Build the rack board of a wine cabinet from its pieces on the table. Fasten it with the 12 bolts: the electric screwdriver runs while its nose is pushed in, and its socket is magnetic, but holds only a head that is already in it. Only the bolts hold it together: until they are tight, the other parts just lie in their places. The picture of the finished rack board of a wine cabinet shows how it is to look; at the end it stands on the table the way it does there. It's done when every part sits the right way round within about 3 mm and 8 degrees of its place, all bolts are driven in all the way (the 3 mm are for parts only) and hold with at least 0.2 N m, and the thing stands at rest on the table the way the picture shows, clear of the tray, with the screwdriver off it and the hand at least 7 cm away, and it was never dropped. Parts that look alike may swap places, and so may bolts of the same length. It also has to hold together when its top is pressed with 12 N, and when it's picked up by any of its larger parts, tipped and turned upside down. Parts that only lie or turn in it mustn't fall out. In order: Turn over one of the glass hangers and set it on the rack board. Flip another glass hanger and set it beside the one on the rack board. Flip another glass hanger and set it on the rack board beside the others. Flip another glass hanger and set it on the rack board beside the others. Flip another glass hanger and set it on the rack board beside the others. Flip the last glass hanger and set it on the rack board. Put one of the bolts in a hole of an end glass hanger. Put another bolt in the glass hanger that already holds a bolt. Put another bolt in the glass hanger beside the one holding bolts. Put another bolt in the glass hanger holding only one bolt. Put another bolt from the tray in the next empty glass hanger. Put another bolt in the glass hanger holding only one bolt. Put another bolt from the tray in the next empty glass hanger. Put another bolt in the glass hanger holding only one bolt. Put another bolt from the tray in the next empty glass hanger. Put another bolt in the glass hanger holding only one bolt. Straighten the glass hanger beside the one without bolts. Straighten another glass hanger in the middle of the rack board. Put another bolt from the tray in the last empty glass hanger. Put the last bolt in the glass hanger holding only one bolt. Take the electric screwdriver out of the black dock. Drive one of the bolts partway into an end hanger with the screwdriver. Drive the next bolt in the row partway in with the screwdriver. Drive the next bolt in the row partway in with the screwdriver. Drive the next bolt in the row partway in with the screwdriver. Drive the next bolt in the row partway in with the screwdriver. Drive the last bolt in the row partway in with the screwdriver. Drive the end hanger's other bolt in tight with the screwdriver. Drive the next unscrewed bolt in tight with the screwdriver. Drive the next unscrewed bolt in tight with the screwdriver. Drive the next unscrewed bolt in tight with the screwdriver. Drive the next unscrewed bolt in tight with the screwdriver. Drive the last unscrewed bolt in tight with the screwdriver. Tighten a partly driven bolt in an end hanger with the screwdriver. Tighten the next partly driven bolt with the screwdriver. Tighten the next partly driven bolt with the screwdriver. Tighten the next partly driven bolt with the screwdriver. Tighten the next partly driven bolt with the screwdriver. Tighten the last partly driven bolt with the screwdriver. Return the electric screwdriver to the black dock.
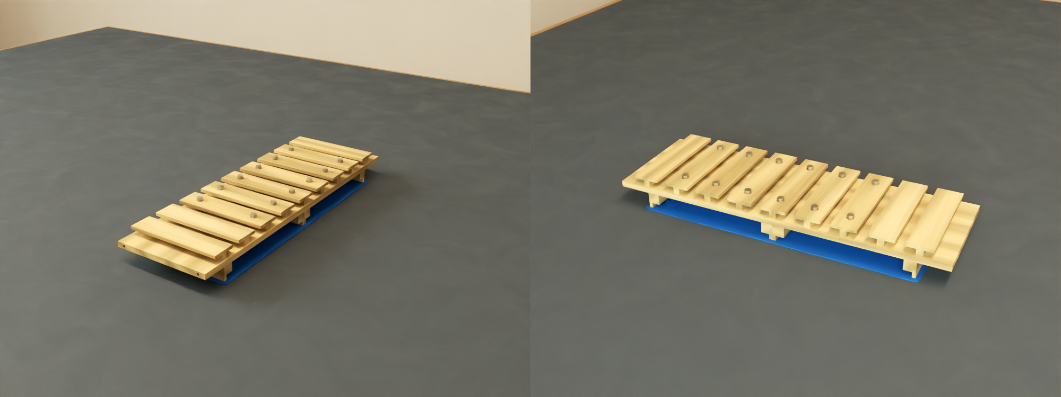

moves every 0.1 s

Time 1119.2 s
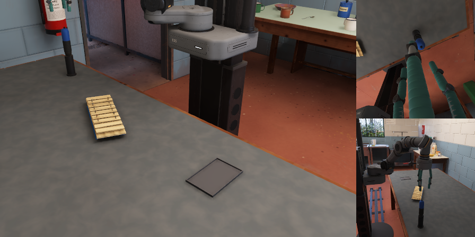C529 R373572629500600500412500547071e427511611

hold
hold
hold
hold
hold
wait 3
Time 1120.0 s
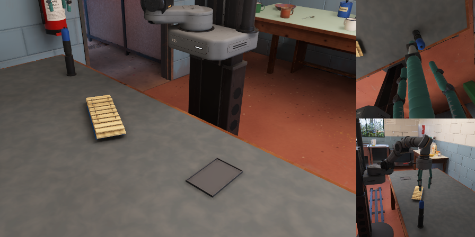C529 R373572629500600500412500547071e427511611

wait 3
R500501500
R499504502
R498508503
R497515506
R496521508
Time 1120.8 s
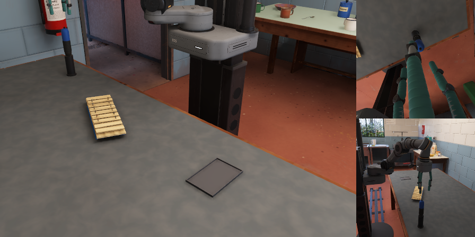C529 R372577631500600500412500547071e426512611

R497528510
R497532510
R498533509
R498533506
R499535503
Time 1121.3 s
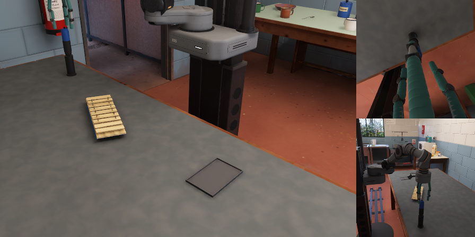C529 R370594635501600500412501547071e424517612

R499537500
R500536499
R500534500e498515496
R500529501
R499525500
